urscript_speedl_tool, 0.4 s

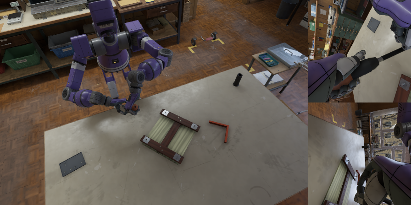R -210 941 648, 55 66 -52, 74 -8 67, 0, tips 18 39 106, 20 52 108, 6 44 65, -10 42 57. L -133 842 557, 43 81 -41, 78 -11 61, 0, tips 65 -96 79, 21 -30 73, 6 -26 66, -11 -26 62. Base. Camera 1119, -4 79 61, 100 5 0

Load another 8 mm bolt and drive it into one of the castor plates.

speedl(in_tool([0.003, 0.009, -0.003, -0.37, 0.03, -0.04]), a=5) # right
rq_move(255) # right
set_thumb([0.000, 0.000, 0.000]) # right
set_index([0.000, 0.000, 0.000]) # right
set_middle([0.000, 0.000, 0.000]) # right
set_ring([0.000, 0.000, 0.000]) # right
speedl(in_tool([-0.002, -0.021, 0.000, 0.37, -0.05, 0.11]), a=5) # left
rq_move(255) # left
set_thumb([0.000, 0.000, 0.000]) # left
set_index([0.000, 0.000, 0.000]) # left
set_middle([0.000, 0.000, 0.000]) # left
set_ring([0.000, 0.000, 0.000]) # left
set_base([0.000, 0.000, 0.000])
